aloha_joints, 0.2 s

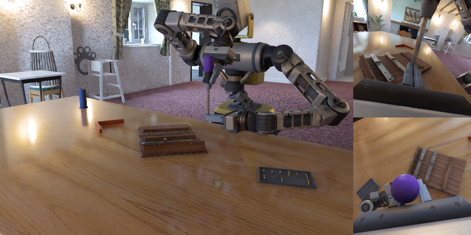R joints 120 -3 -93 95 91 -92 108, 401 82 1004, 49 -10 -86, -20 -98 0, 29. L joints 27 51 -40 102 138 -56 94, 400 92 867, 0 -100 -9, -100 0 0, 2. Torso joints 311. Base. Camera 1312 636 1151, -77 -59 -26, -61 79 0
[0.464, 0.894, -0.704, 1.780, 2.417, -0.982, 1.642, 0.02, 2.091, -0.060, -1.631, 1.654, 1.582, -1.612, 1.884, 0.26, 0.311, 0.000, 0.000, 0.000]

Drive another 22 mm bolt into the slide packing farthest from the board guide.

[0.465, 0.895, -0.699, 1.785, 2.423, -0.982, 1.643, 0.00, 2.088, -0.059, -1.635, 1.658, 1.578, -1.607, 1.888, 0.00, 0.311, 0.000, 0.000, 0.000]
